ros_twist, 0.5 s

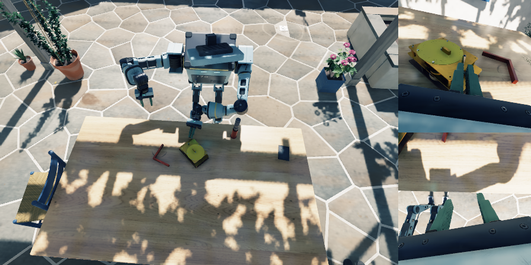R 439 -403 1037, 13 1 -99, 24 -97 3, 47. L 566 -104 854, 95 -21 -24, -22 -98 0, 6. Base. Camera 1304 -4 2187, -50 -3 -86, -6 100 0

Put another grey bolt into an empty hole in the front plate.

right_twist: {linear: {x: 0.000, y: 0.000, z: 0.000}, angular: {x: 0.00, y: 0.00, z: 0.00}}
right_gripper: {position: 0.047}
left_twist: {linear: {x: 0.001, y: 0.002, z: -0.003}, angular: {x: 0.00, y: 0.00, z: 0.00}}
left_gripper: {position: 0.000}
cmd_vel: {linear: {x: 0.000, y: 0.000}, angular: {z: 0.000}}
